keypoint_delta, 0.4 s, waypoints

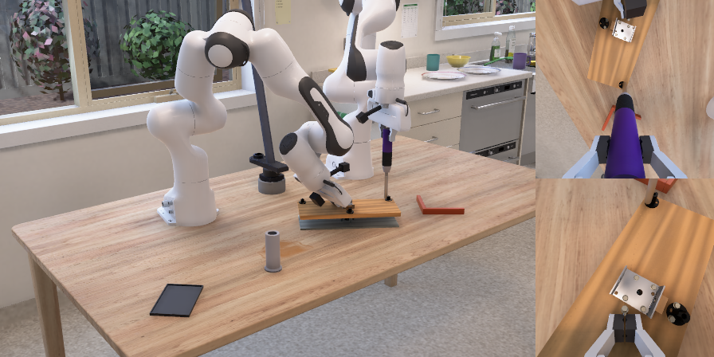R 196 698 1856, 53 78 32, 52 0 -86, 2. L 362 502 1912, -1 100 0, -36 0 93, 30. Camera 768, -1 31 95, 100 2 0

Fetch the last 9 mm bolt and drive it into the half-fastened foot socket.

R499506500502500495498500503 L500500500511500472489500528
